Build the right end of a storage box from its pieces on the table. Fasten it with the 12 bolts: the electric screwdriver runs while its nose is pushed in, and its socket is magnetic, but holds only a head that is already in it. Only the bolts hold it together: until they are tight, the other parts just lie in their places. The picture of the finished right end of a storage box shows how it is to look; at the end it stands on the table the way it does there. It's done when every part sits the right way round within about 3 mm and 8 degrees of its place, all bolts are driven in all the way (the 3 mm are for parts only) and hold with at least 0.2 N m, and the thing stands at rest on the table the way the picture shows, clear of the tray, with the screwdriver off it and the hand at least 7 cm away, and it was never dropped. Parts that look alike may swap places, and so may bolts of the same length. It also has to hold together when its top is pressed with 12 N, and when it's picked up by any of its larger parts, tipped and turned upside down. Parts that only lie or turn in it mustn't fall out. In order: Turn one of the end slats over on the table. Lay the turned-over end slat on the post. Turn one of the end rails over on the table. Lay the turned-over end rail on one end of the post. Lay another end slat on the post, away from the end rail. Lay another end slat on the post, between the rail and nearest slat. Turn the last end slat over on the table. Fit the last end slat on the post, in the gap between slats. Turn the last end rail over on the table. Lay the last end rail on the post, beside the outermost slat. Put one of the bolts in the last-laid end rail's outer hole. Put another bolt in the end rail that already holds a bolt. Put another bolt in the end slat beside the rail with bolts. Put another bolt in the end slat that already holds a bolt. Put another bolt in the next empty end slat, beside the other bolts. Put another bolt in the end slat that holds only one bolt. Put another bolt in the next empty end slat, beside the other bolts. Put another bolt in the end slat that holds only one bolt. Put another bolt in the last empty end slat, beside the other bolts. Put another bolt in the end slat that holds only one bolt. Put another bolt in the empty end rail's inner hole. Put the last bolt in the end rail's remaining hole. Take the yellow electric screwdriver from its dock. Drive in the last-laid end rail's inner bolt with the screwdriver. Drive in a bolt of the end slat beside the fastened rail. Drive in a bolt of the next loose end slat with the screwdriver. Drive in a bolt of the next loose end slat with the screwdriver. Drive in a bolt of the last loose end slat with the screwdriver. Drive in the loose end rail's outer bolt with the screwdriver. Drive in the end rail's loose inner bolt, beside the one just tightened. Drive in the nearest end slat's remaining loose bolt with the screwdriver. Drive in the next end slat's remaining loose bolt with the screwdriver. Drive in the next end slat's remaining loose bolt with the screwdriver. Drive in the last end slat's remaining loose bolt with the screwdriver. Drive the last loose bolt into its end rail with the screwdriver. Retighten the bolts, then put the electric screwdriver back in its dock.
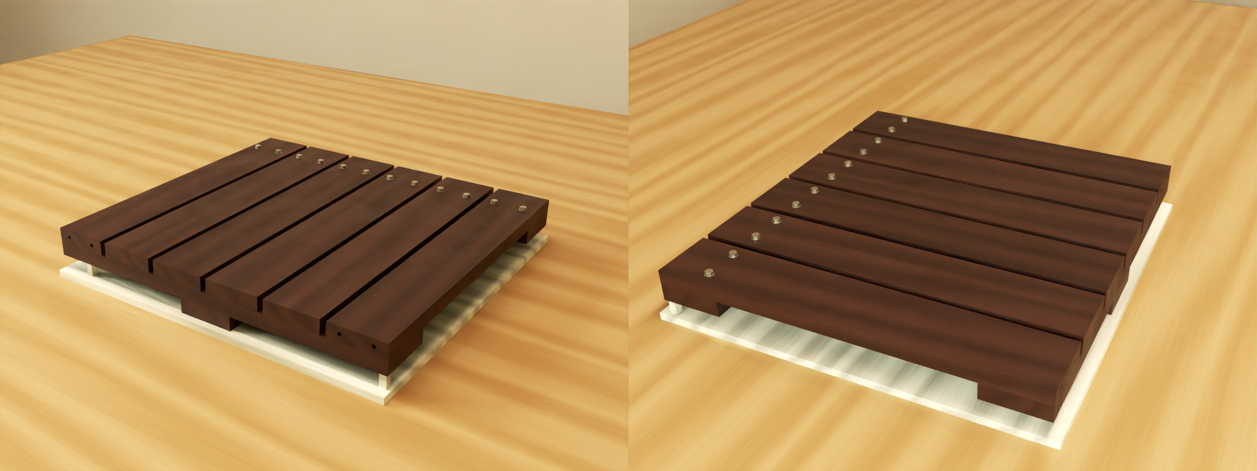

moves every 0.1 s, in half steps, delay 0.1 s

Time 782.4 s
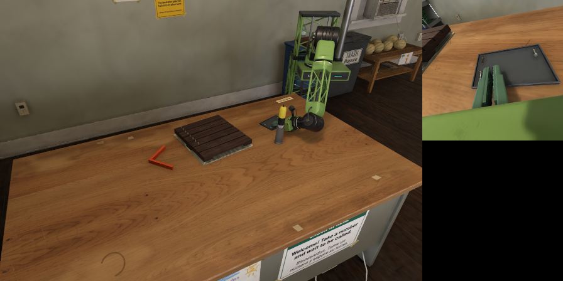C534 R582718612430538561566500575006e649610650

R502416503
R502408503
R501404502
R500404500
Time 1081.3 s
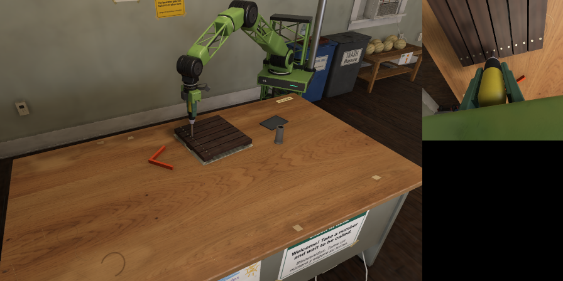C534 R475681562499600501556502417033e537581651

R502510499
R500506500
R500502500
hold
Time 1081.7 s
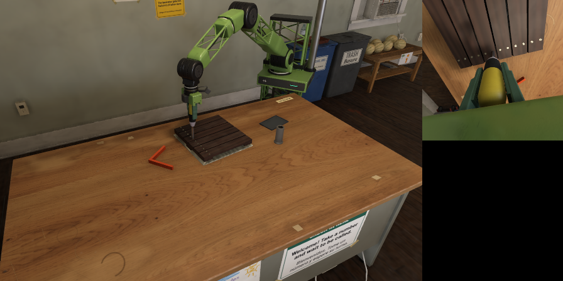C534 R475683561500600501556501417033e537582650

hold
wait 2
R500500500
R500504500
R500508500
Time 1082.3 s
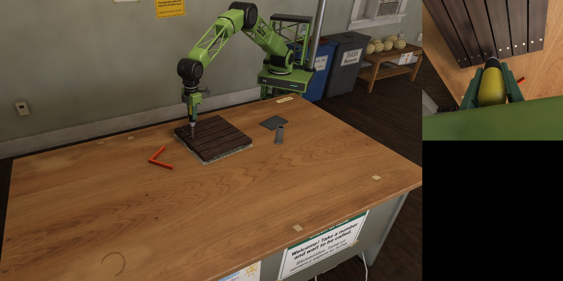C534 R475683561500600502556501417033e537582650

R500506500
hold
R500508500
R500508500
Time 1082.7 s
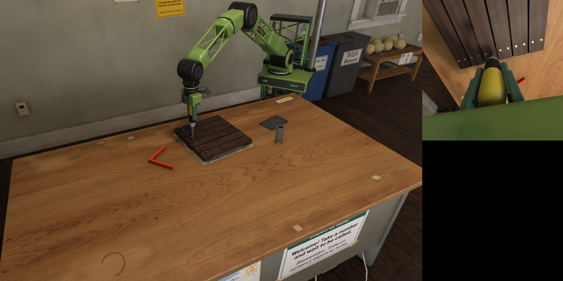C534 R475684561500600501556501417033e537582650

R500508500
R500510500
hold
hold
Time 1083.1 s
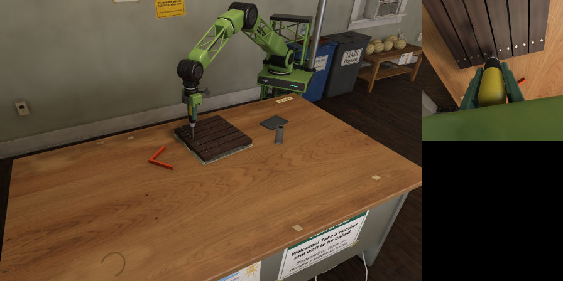C534 R475685561500600501556501417033e537582650

R502510499
hold
hold
R500510500
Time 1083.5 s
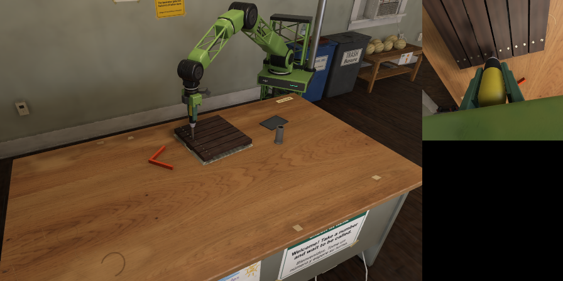C534 R475685561499600501556501417033e537582650

hold
hold
hold
hold
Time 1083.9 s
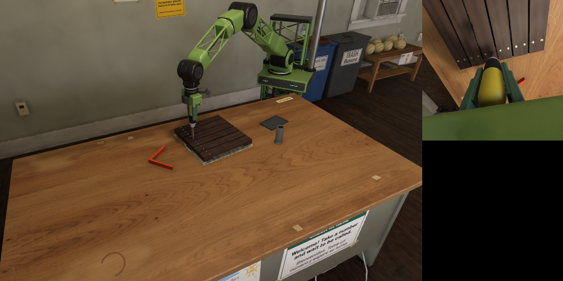C534 R475685561499600501556501417033e537582650

hold
R499506498
R499500498
R500496497
R502492499
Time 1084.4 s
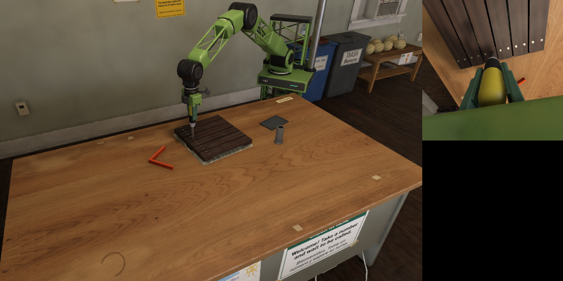C534 R475684561500600502556501417033e537583650

R500494500
R500492500
hold
hold
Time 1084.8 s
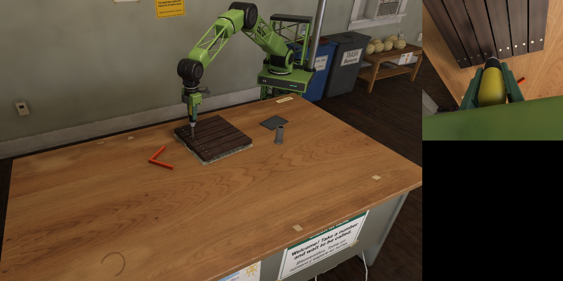C534 R475683561500600502556502417033e537582650

hold
hold
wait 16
R503490498
R507474493
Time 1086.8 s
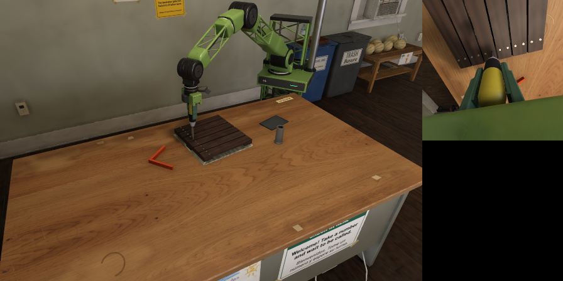C534 R475683561500600501556501417033e537582650

R517472476
R531486454
R532506448
R522514462
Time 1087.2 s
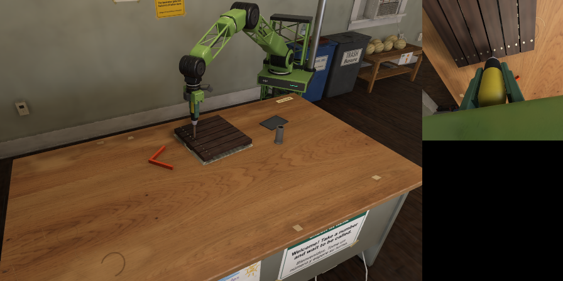C534 R479679555500600501556501417033e540583647

R512514479
R505514494
R500510500
R498506501
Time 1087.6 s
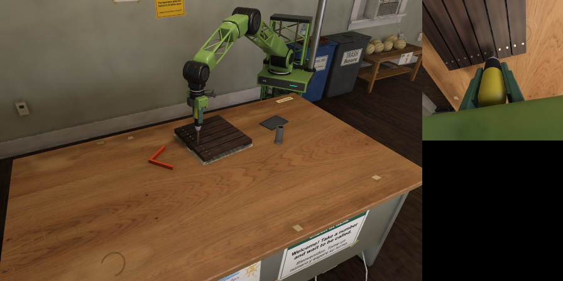C534 R483683550500600501556501417033e541587643

R500504500
hold
hold
hold
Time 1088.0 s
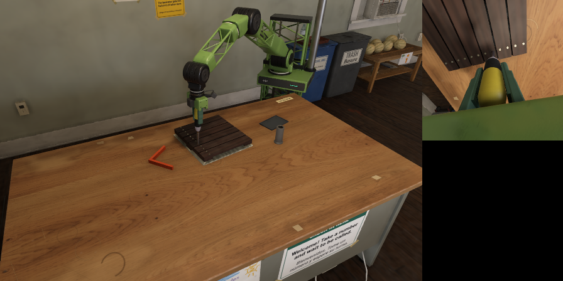C534 R483683550499600501556501417033e541587643

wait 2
R500506500
R500508500
R500508500
R500508500
R500508500
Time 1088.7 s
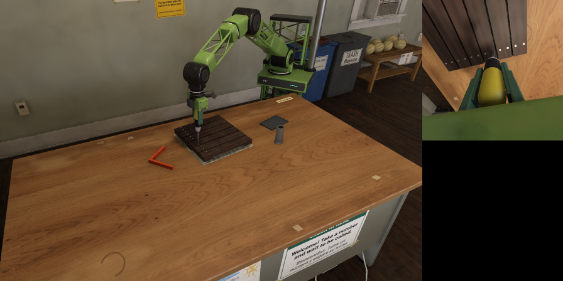C534 R482684550499600501556502417033e541588643

R500508500
R500508500
R500508500
hold
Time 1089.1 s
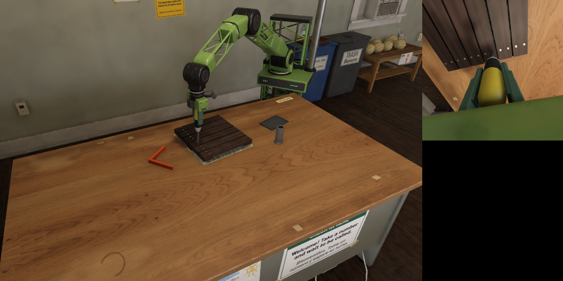C534 R482684550499600501556502417033e541588643

hold
R500508500
R500510500
hold
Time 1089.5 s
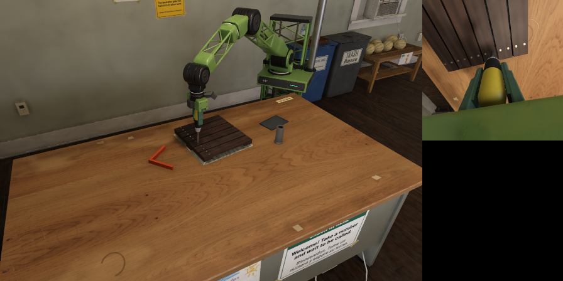C534 R483685550499600501556502417033e541588643

hold
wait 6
R500502500
R502496499
R502492499
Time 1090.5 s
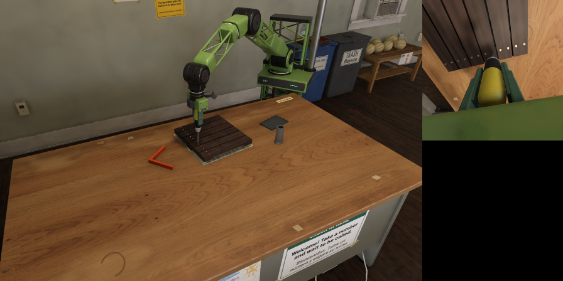C534 R482684550499600501556501417033e541588643

R500492500
R500492500
hold
hold
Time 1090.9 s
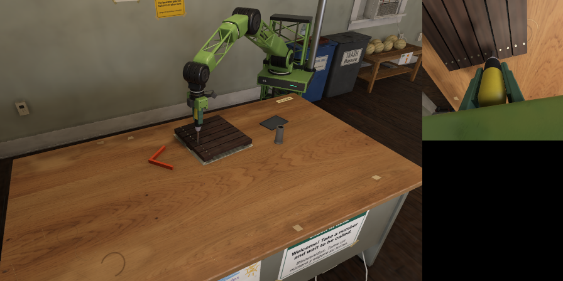C534 R483683550499600501556501417033e541587643

hold
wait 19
R502486496
R506472491
R518472473
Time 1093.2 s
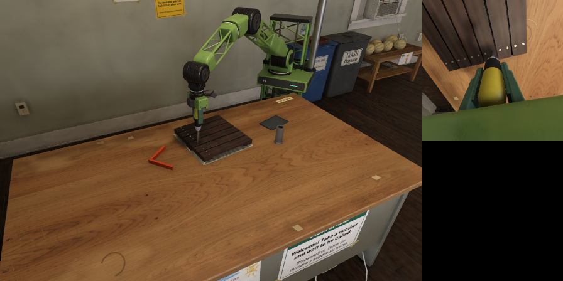C534 R483682549500600501556501417033e541587643

R530488452
R532506448
R524514461
R512516479
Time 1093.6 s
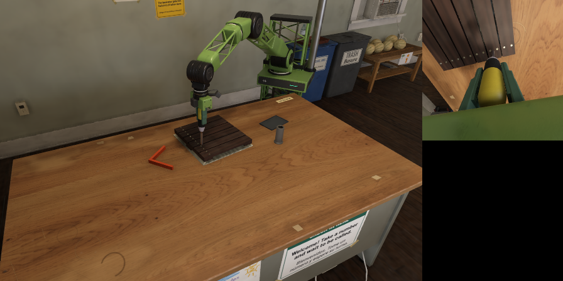C534 R488679541500600502556502417033e544592638

R505514494
R503508500
R500506500
hold
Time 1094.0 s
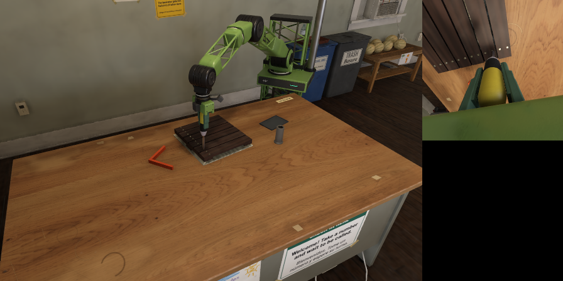C534 R490683539500600501556501417033e545595636

hold
R500500500
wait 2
R500500500
R500504500
R500508500
R500510500
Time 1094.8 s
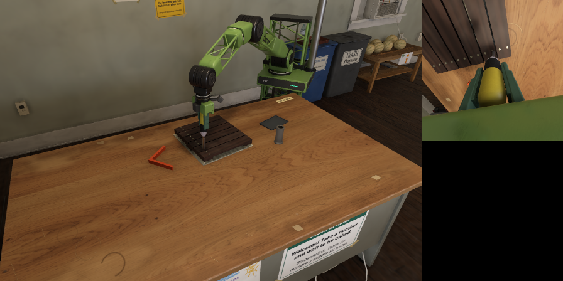C534 R490683538500600501556501417033e545595636

R500510500
R500510500
hold
R500510497
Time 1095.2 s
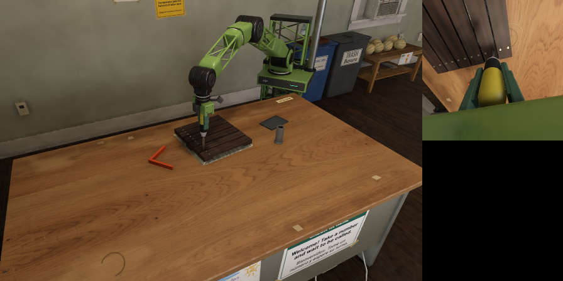C534 R490684539499600502556502417033e545595636

R500510497
hold
R502510499
R502510499499502498500
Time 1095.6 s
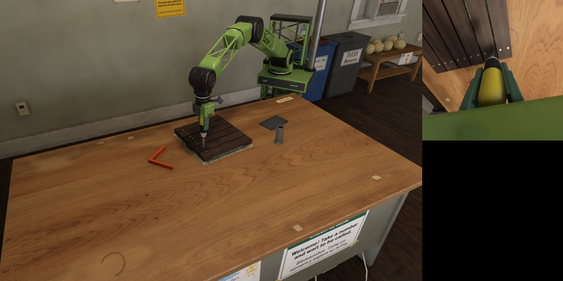C534 R489685539499600502556502417032e545596636

hold
R502512499
hold
hold
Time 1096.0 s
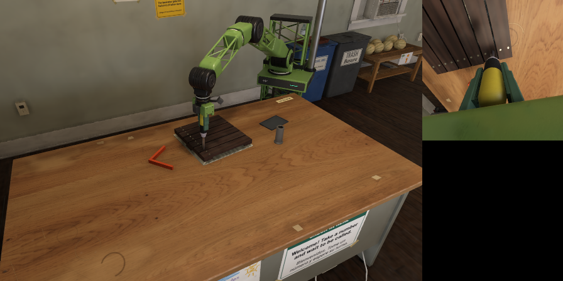C534 R489685539499600502555502417032e545596636

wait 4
R502508499
R502502499
R502498499
R502494499
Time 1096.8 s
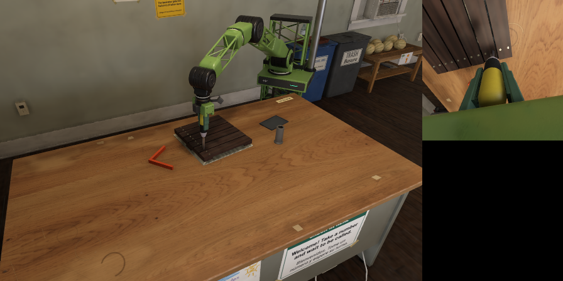C534 R489684539499600502555502417032e545596636

R502494499
hold
hold
hold
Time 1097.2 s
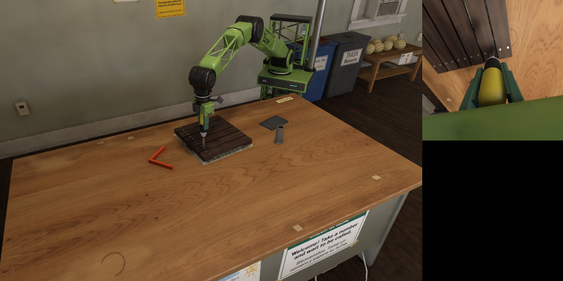C534 R489684539499600502555502417032e545595636

hold
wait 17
R502484496
R505466494
R515468477
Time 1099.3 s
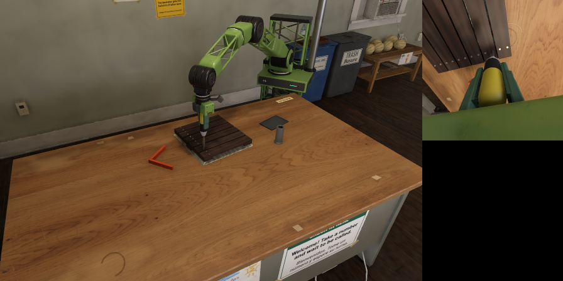C534 R490682538500600502556502417032e545596636

R529486455
R532508445
R524514461
R512512479
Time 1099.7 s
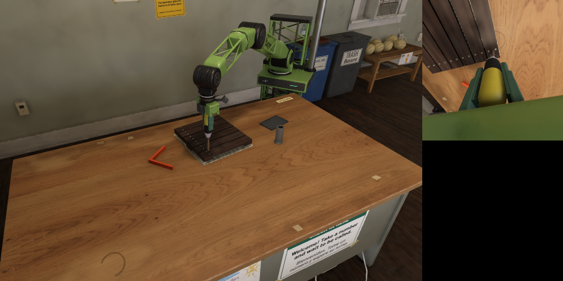C534 R496680529500600502556502417032e548602631

R506510491
R502510499
R501508502
R500506500
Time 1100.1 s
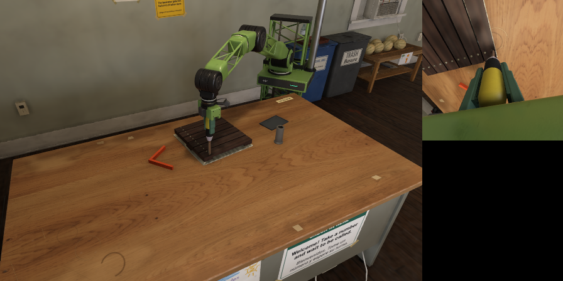C534 R497683527500600502555501417032e548605629

hold
R498498501
hold
hold
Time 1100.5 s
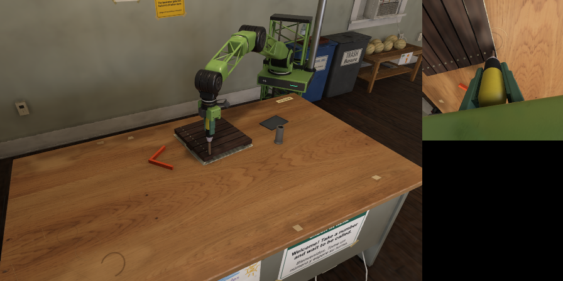C534 R496683527500600502555501417032e548605629

hold
R500502500
R500508500
R500514500
hold
R502510499
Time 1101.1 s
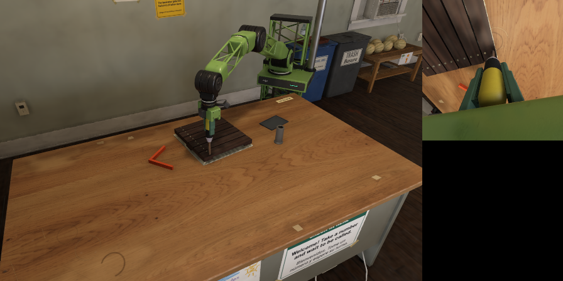C534 R496684527500600502555501417032e548605629

R502510499
R500512497
hold
R500510497
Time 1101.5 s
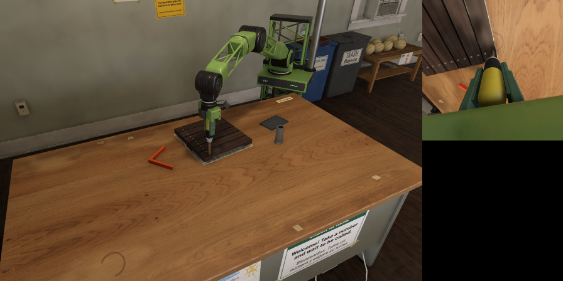C534 R497685528500600502556502417033e548606628

R499510498
hold
R500512497
hold
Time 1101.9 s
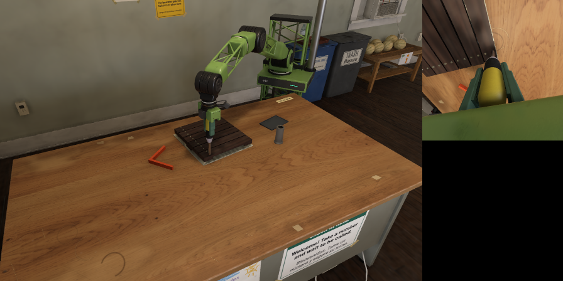C534 R496685528500600502556502417033e548606628

hold
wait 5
R499510498
R500504497
R500500497
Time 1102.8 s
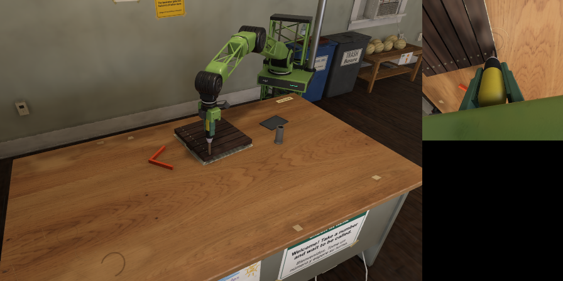C534 R496685528500600502555502417033e548606628

R502496499
R502494499
hold
hold
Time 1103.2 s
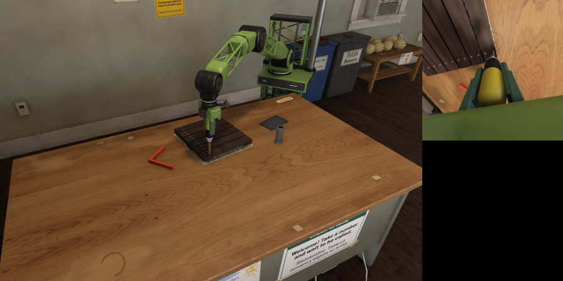C534 R497684528500600502555502417033e548605629

hold
hold
hold
hold
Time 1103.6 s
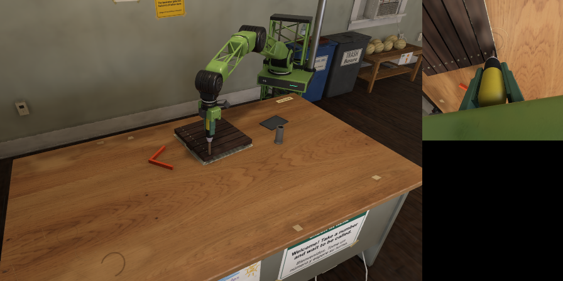C534 R497684528499600502555502417033e549605629

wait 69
R500490500
R500470500
R502446499
R504426502500502500500
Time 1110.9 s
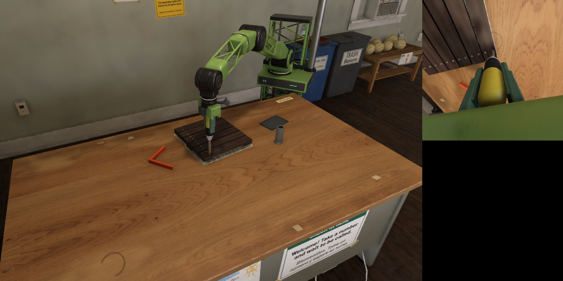C534 R497680527500600501555501417033e549605629

R517422510500506500500
R545428522500514500500
R569444532500520500500
R585468538500522500500
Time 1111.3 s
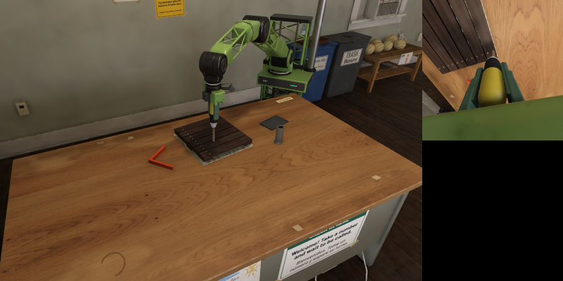C534 R503665531500600501549501413033e552595633

R590482541500524500500
R590492541502526499500
R589496543500528497500
R592496543499526498500
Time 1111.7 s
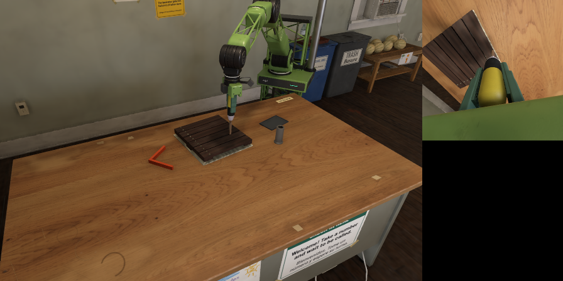C534 R523662539500600501532501405033e565573641

R593492545500526500500
R592492543502526499500
R590494544502526499500
R591492546500526500500
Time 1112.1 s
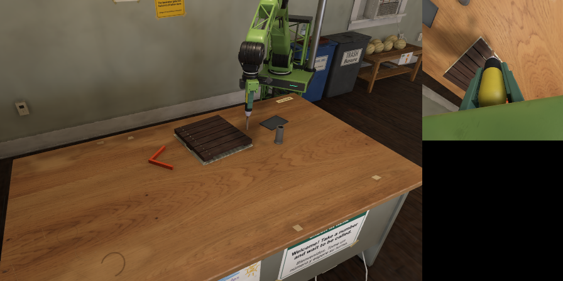C534 R543661549501600501512501401033e577558650

R593494545500526500500
R590496544500526497500
R588496545500526497500
R588494545500526500500
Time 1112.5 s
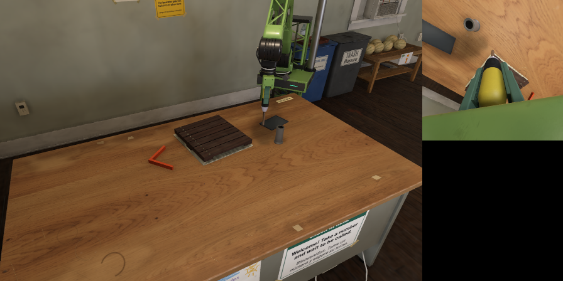C534 R564661559501600500491500400033e589547658

R590496544500526500500
R583500542502524499500
R569504535502520499500
R541514520500512500500
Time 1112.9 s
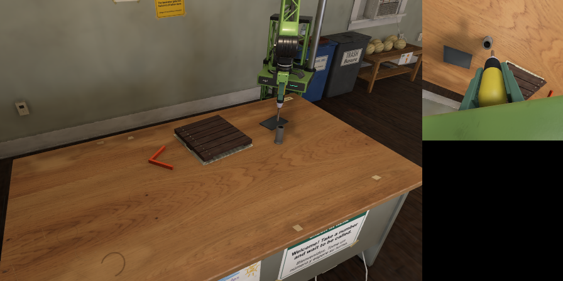C534 R582661568501600500473500404033e599539665

R517520507
R504514502
hold
R500496500
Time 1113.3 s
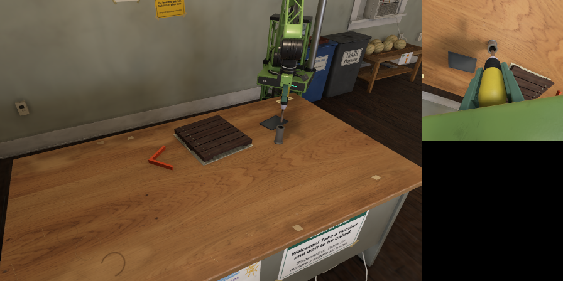C534 R586664570501600500469500405033e602538666

R500498500500502500500
hold
R500498500
hold
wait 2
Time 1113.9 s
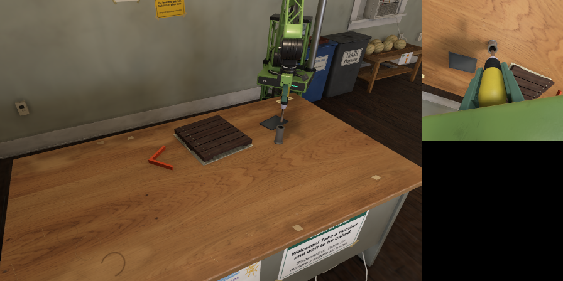C534 R586664570501600500469500405033e602538666

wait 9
R500508500
R500528500
R500546500
R500554500
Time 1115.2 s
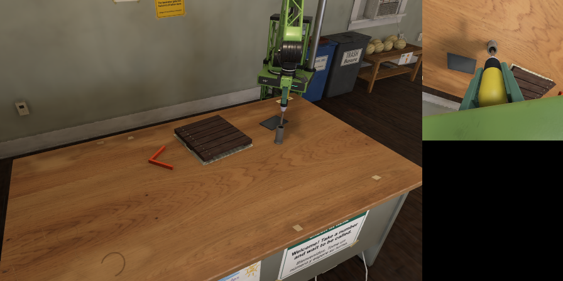C534 R586669570501600500469500405033e602539665

R500556500
R500556500
R500552500
R498550501
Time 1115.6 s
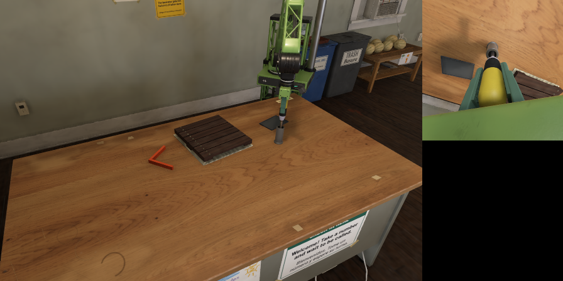C534 R586681570501600500469500405033e601544659

R497548500
R498536501
R500524500
R500516500
